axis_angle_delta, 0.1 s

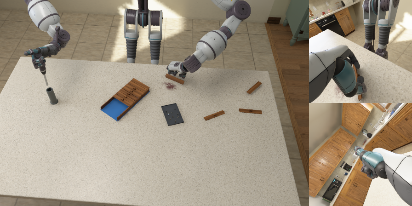R 698 -428 354, 92 40 0, 40 -92 0, 0, tips 85 117 98, 32 55 91, 7 54 87. L 380 261 32, -20 9 -97, 41 91 0, 16, tips 24 -33 133, 26 -84 135, 8 -54 93. Base. Camera 1721 210 1376, -63 -4 -77, -8 100 1

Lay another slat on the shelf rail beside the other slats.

right position: 0.0 0.0 0.0; rotation: -0.59 0.80 -0.07 0.4; thumb: -0.2 0.1 0.0; index: 0.1 0.0 -0.4; middle: 0.0 0.1 -0.5
left position: -0.4 0.0 -1.8; rotation: -0.86 -0.39 -0.31 0.1; thumb: 0.0 0.0 0.0; index: -0.1 0.0 0.0; middle: 0.0 0.0 0.0
base: 0.0 0.0 0.0
